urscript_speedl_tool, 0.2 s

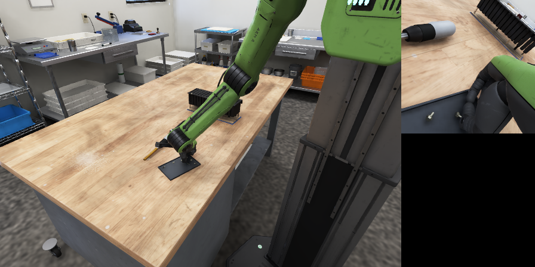R -63 608 749, 2 99 10, 20 -10 98, 0, tips 18 38 105, 20 53 106, 7 43 72, -10 40 64. Base. Camera 606, 0 54 84, 100 0 0

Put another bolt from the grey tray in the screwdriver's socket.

speedl(in_tool([0.000, 0.000, 0.000, 0.00, 0.00, 0.00]), a=5)
rq_move(255)
set_thumb([0.000, 0.006, -0.003])
set_index([0.000, 0.000, 0.000])
set_middle([0.000, 0.000, -0.007])
set_ring([0.000, 0.000, -0.009])
set_base([0.000, 0.000, 0.00])
